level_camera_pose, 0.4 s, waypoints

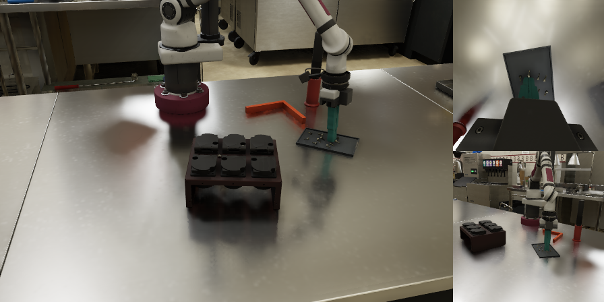R 281 514 952, 7 100 -6, -63 0 -77, 0. Camera 531, 0 51 86, 100 -1 0
R570629488507600494437500423000

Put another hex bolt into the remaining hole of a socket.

R571629488507600494437500423015
